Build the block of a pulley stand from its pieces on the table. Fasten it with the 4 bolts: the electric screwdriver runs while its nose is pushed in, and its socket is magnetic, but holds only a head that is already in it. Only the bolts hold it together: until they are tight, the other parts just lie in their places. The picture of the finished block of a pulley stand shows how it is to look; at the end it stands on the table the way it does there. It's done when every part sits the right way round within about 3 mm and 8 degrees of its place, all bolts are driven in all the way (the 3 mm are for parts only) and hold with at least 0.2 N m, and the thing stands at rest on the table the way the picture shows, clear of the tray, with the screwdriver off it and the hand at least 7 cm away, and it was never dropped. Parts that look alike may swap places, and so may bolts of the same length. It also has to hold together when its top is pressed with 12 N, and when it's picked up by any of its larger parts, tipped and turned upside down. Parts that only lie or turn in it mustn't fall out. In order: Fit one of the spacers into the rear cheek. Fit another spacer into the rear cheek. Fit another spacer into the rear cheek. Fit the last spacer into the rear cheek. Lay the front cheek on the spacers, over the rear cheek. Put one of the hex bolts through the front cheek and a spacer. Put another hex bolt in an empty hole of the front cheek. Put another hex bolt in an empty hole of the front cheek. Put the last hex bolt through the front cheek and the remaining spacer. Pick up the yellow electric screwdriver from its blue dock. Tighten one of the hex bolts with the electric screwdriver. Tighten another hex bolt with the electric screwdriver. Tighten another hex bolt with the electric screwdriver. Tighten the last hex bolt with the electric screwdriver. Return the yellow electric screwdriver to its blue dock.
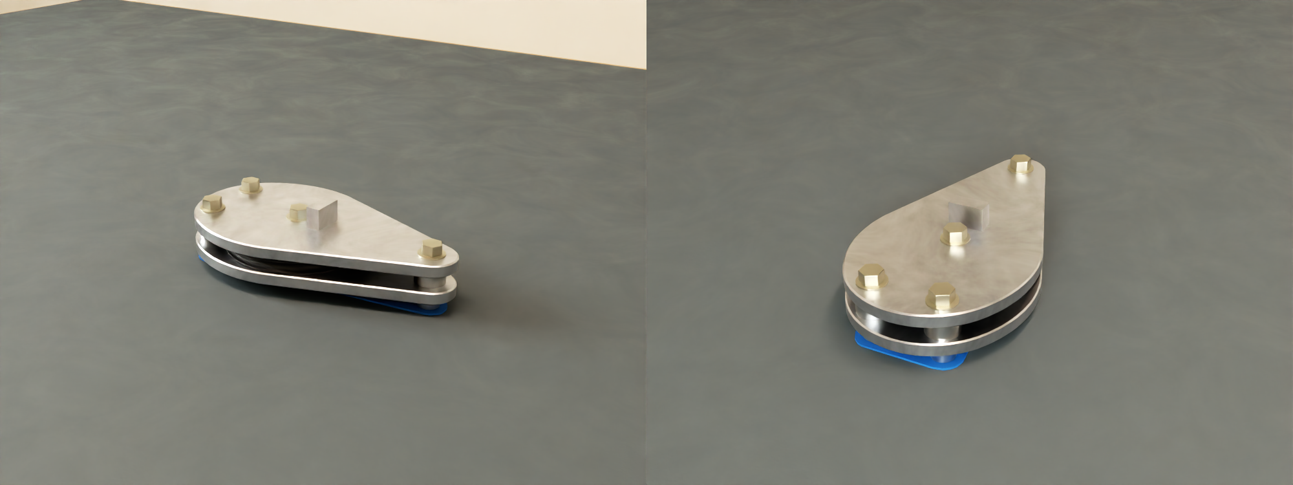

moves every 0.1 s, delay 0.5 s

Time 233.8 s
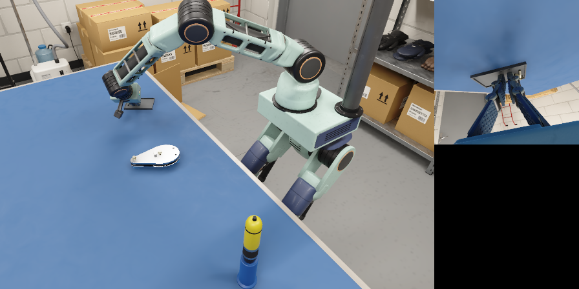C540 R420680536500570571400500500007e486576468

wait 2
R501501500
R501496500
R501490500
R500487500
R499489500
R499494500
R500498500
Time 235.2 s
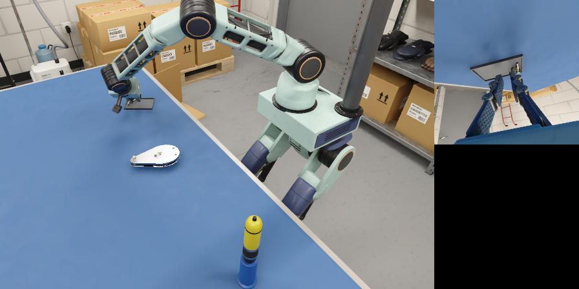C540 R420675536499571571400500499018e488572469

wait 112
R500498501
R499495504
R498494508499501500500
R497494509497505500500
R497495509495509500500
R498497507494512500500
R499498507493514501500
R498499507492514501500
R498498508492514502500
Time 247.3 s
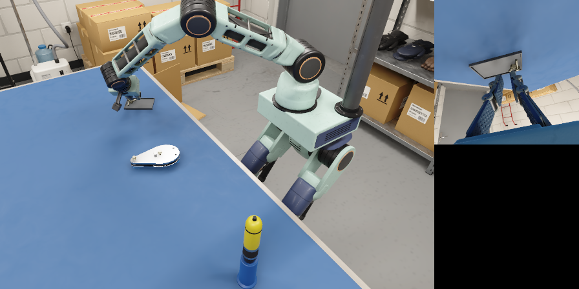C540 R419673537500571570400500500018e488572470

R498499507492514502500
R498501506493512502500
R497504507495509502500
R498507507497507501500
R499508504
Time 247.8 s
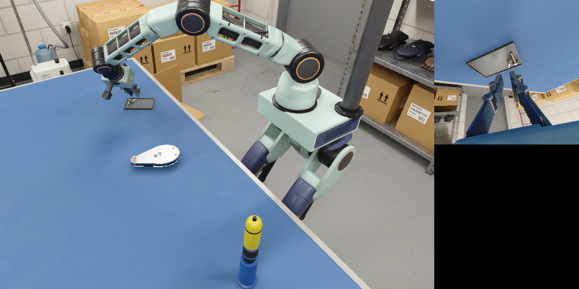C540 R418672542514579560402500522018e484575481

R500508501
hold
hold
hold
hold
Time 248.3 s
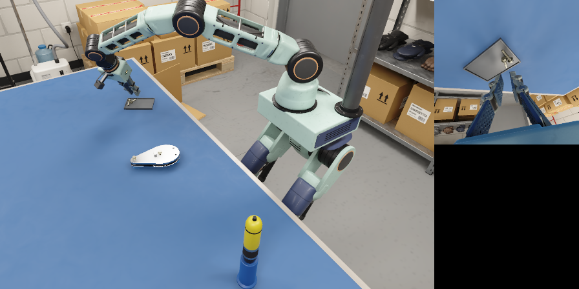C540 R417673545522585548409500541018e481581491

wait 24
R500500501500500500493
R499502501500501500500
R499504502500503500500
R499505502499504500500
R498504502500504500500
R498504501
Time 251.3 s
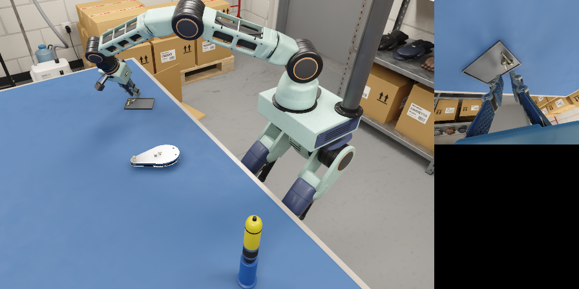C540 R417675546522585548409500542018e481582492

R500505500
R500504500
R500504500
R500504500
R501503500
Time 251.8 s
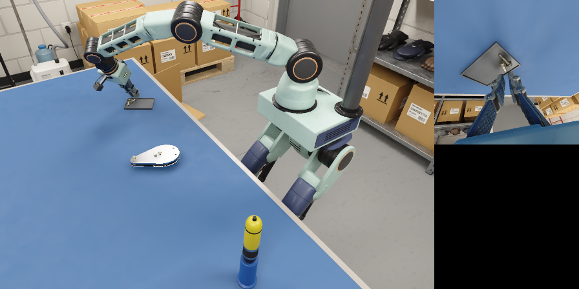C540 R416676547524585546411500546011e480586493

R500503499
R500502499
R500503500
R500503500
R500503500
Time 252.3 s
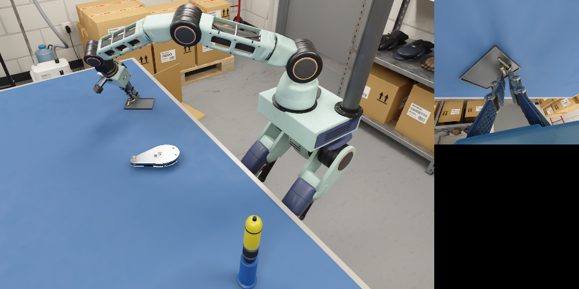C540 R416679547525585546412500547011e479588494

R500500500
hold
hold
hold
hold
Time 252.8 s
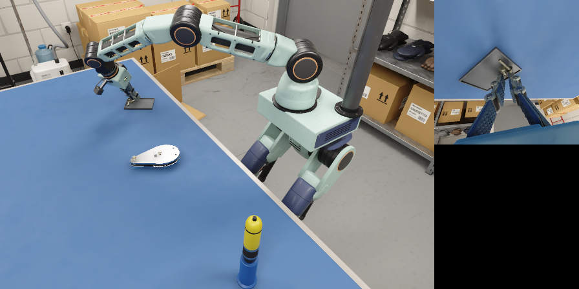C540 R417680546525585546412500547011e479589493

hold
hold
R500501500
R500502500500500500494
R500502500500500500494
R500501500499500500494
R500499500
hold
R500501500
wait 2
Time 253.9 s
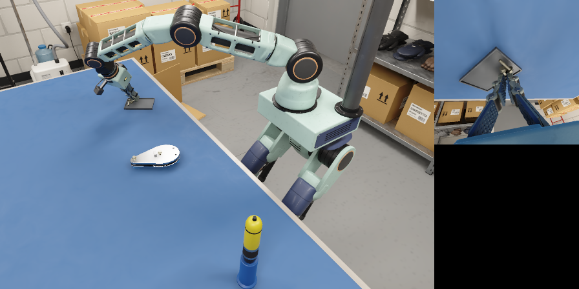C540 R417680546525585546412500547005e479589493

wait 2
R500500500
R500496501
R502491500
R509488500
R513491499
R513500498
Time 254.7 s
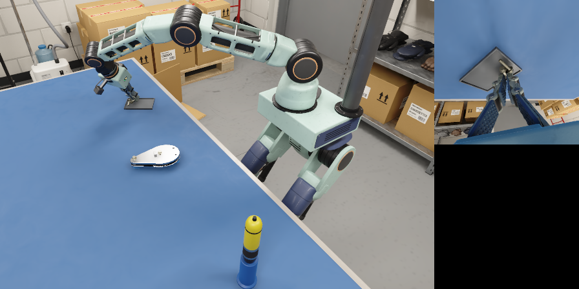C540 R417680546525586546412500547005e479589494

R509508498
R505510499
R502508500500500500514
hold
hold
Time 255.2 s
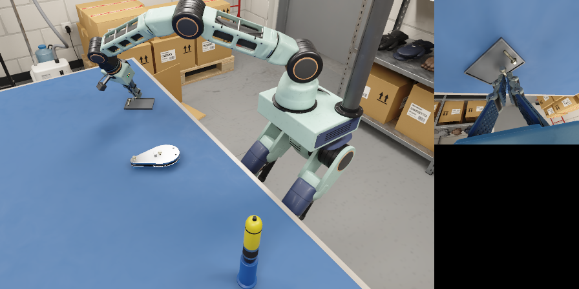C540 R421676546524586545412500547005e481582492

hold
hold
hold
hold
hold
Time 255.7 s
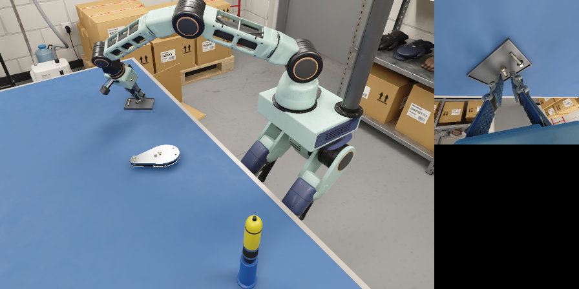C540 R422680546524586546412500547020e481581491

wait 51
R500500500
R499498500
R499497499
R499497497
R498498496
R497499496
R498500496
R498500495
R497499495
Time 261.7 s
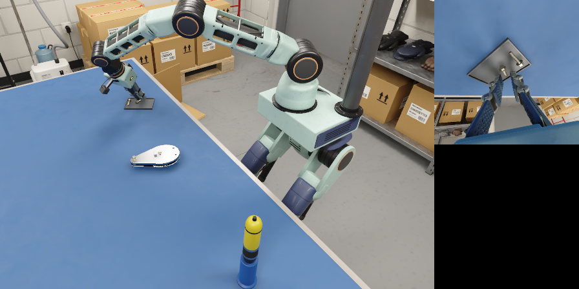C540 R422679545524586546412500547020e481581491

R497499495
R498500496
R498500496
R498501496
R498502496
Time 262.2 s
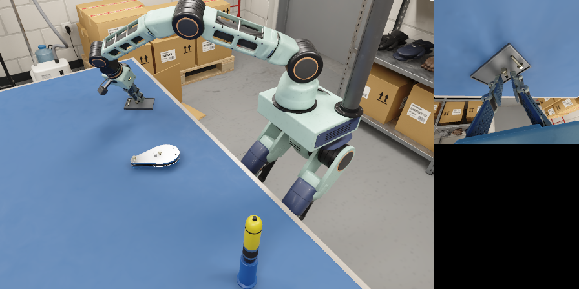C540 R421678543524586546412500547020e481582491

R498502497
R499502498
R500503499500501500500
R500503500
R500503500
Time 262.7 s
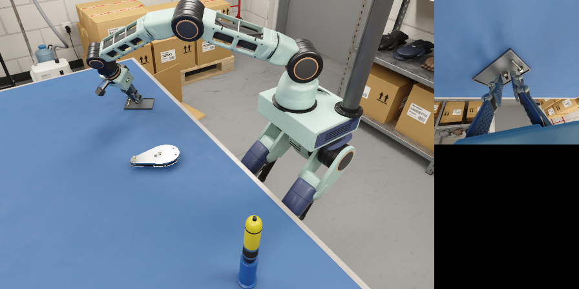C540 R420679541524586546412500547020e481583490

R500502500
R500500500
hold
hold
hold
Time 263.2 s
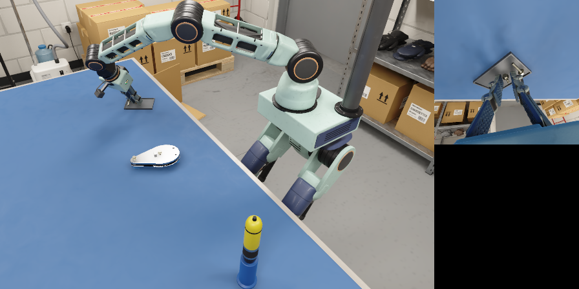C540 R419680540525586545412500548020e480584489

hold
hold
R500500500500500500490
R500500500500500500490
R500500500500500500494
hold
R500500500500500500494
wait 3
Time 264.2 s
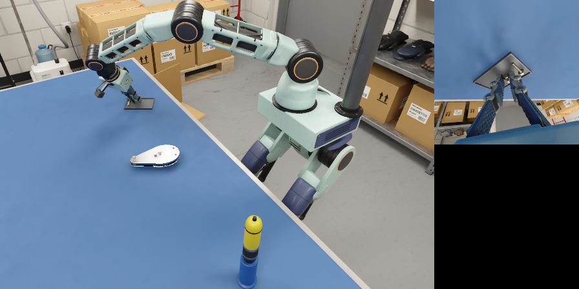C540 R419680540525586545412500548014e480584490

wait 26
R500499500
R500494500
R500486499500499500500
R500477499496496502500
R500469497492492504500
R505462491488489505500
R511462482486487505500
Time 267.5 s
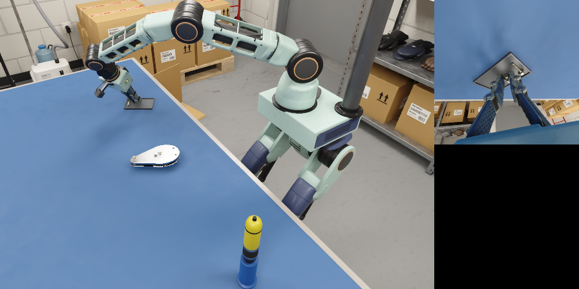C540 R419679540525586545412500548014e480584489

R520474469485486504500
R526487459484485503500
R529495454483485502500
R530498452482485501500
R530500453483485500500
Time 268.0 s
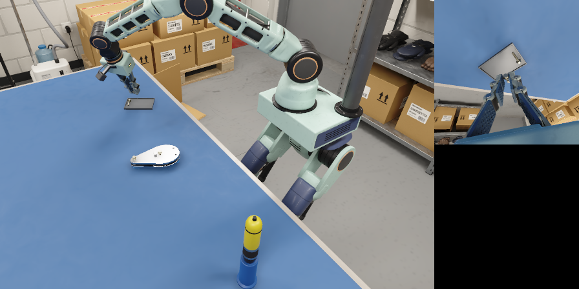C540 R420664537513592536406500535014e488568491

R529500453483485500500
R528500454482485499500
R529500454482485497500
R529500454482485496500
R528500454483485496500
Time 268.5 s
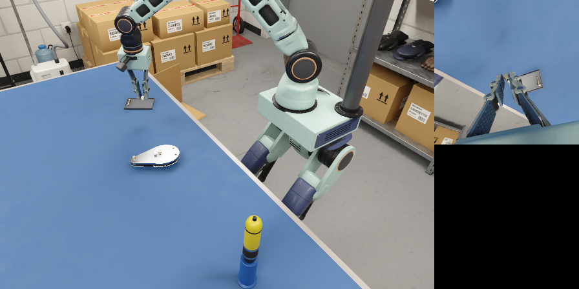C540 R435659514501600509400500507014e507545495

R528501455483485495500
R528502456483485494500
R525504461485487494500
R521507466488489494500
R514513475491492495500
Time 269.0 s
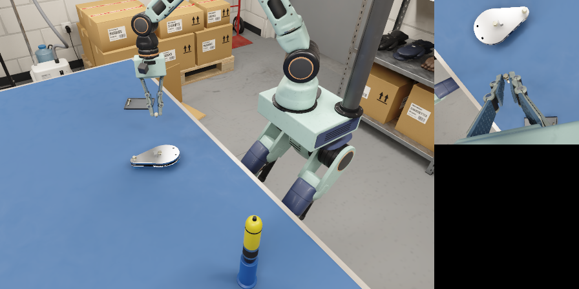C540 R450659488504598479402500479014e517538501

R508517485494495497500
R504516493
R502512498
R500507500500500500500
hold
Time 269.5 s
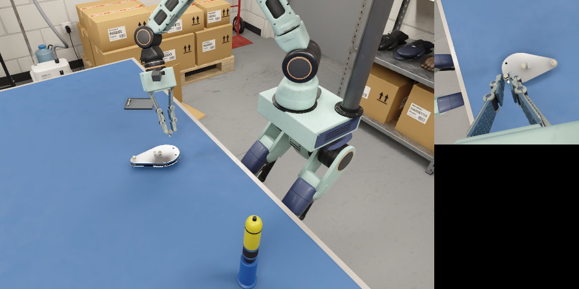C540 R462661467520588458410500456014e514541505

R500500500
hold
hold
hold
hold
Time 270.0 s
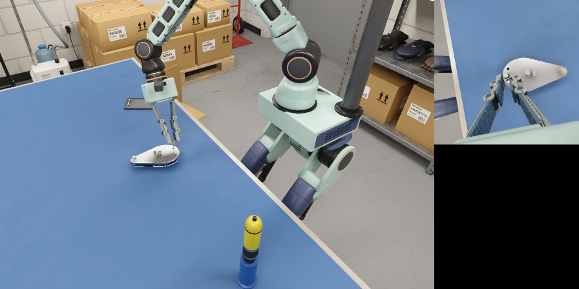C540 R464668464523586455412499453014e509545507

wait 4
R499502501
R499504501
R499504500
R500503500
R500502500
R501502500
R500502499
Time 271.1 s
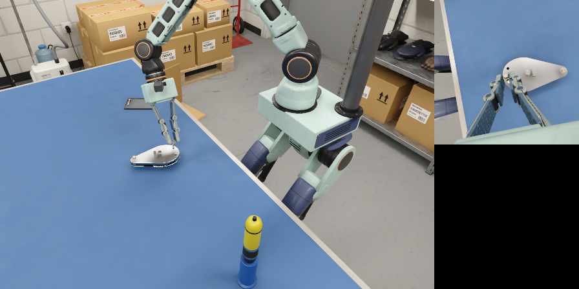C540 R464668464523586455412500453014e509545507

hold
R500502499499500499500
R500501499497500499500
R499501501494500497500
R498501502491500495500
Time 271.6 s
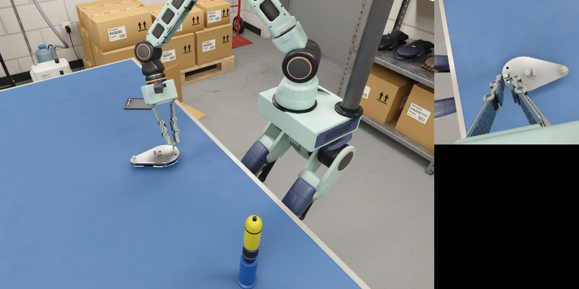C540 R464669464523586455412499453014e508546507

R498502503489500494500
R498502503489500495500
R498502503490500495500
R498503503491500495500e489519512
R499504503492500495500
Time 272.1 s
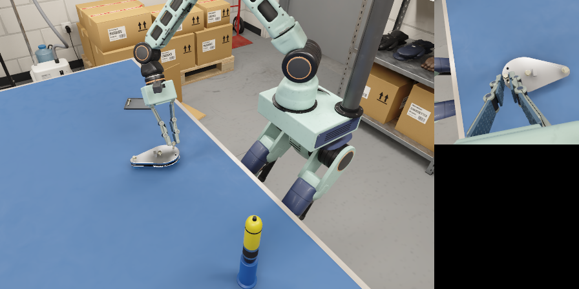C540 R463670465526582450412500453014e506549509

R499504502493501496500
R499504501495501498500
R499504500498500499500
R500503500
R500502500
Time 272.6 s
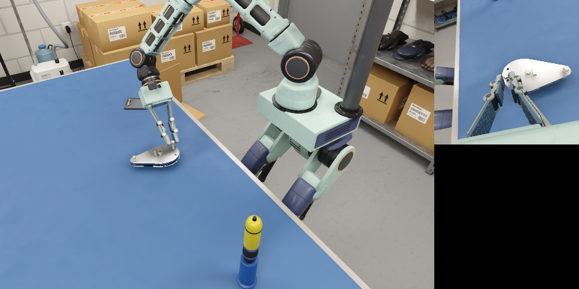C540 R462671466534569436412500453014e500559518

hold
hold
hold
R500500500500500500514
R500500500500500500507
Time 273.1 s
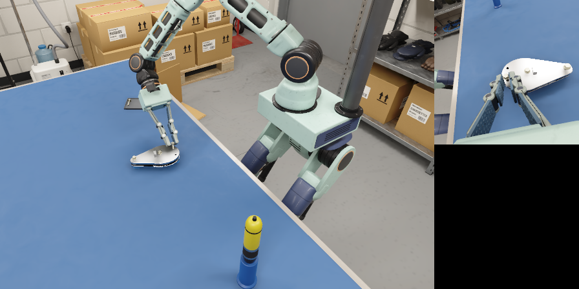C540 R462673467536564432412500453014e497565522

hold
hold
hold
hold
hold
hold
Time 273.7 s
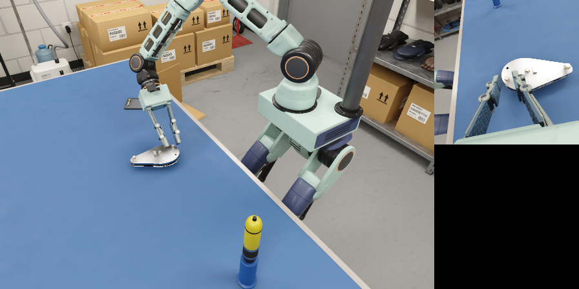C540 R462673467536564432412500453026e497565522

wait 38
R500498500
R500492500
R500486500501502501500
R499482501503509502500
R497481503505517502500
R493480508508522502500
R489482514509526502500
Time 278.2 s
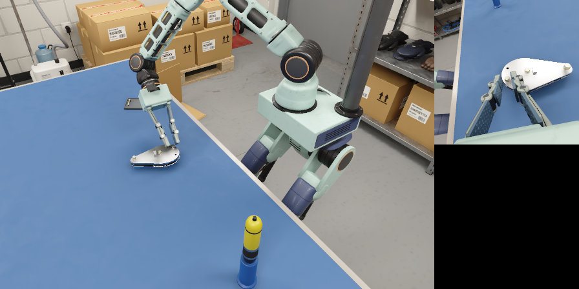C540 R462673467536564432412500453021e497565522

R485488519510527502500
R483494522510528501500
R483498522510528499500
R483500523510528498500
R483501524510528497500
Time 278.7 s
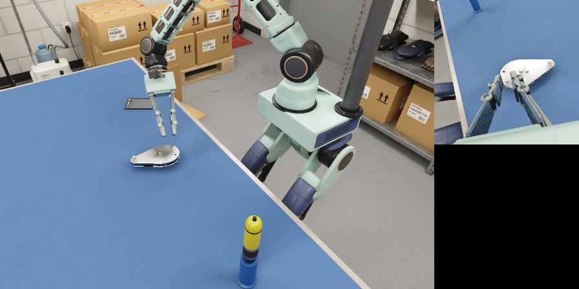C540 R460663469515571432402500479021e508551520

R484500525510528497500
R484500525509528496500
R484499523508526495500
R487500518507520495500
R490500514505516496500
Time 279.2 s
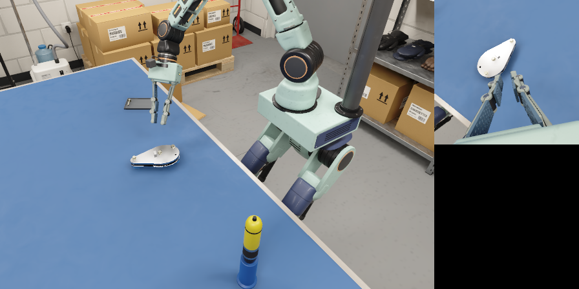C540 R452660482483583447405500531021e522538514

R492500512504515497500
R492500512504515496500
R492500512504514496500
R492501512503514496500
R492500512503514496500
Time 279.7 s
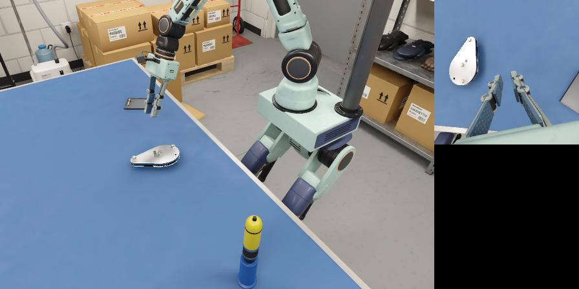C540 R444660494472591470428500570021e525534504

R493500512503514495500
R493500512503514495500
R492501512502514495500
R492501511502514495500
R491501513502516495500
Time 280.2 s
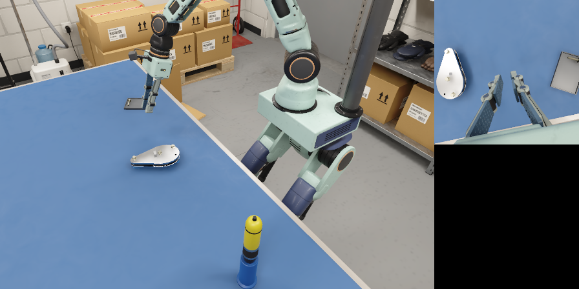C540 R440660500472595484450500587021e523534498

R488501516502521493500
R485501521501526491500
R484501523501528490500
R485500524500528490500
R485500523498528490500
